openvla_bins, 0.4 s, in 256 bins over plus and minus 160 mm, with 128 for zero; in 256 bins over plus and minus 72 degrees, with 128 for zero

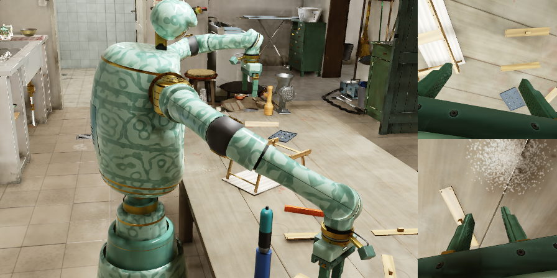R 277 333 1045, -3 94 34, -71 22 -67, 45. L 171 -203 1912, -2 94 34, -25 -33 91, 110. Base. Camera 1507, 2 -94 -34

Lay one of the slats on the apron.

128 128 128 128 128 128 104 128 128 128 128 128 128 255 110 87 136
